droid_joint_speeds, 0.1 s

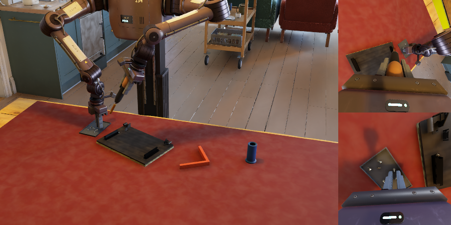R joints 81 19 -138 96 -39 -14 -161, 353 -120 25, 0 0 -100, 57 82 0, 10. L joints 103 48 -115 111 -46 15 -65, 456 73 295, 0 -50 -87, -66 -65 37, 34. Torso joints 848. Base. Camera 1922 746 1007, -85 -27 -46, -30 95 -1

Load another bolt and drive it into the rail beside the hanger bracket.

[-0.04, -0.02, -0.01, -0.05, 0.03, 0.00, -0.02, 0.91, 0.00, 0.00, 0.00, 0.00, 0.00, 0.00, 0.00, 1.00, 0.000, 0.000, 0.000, 0.00]
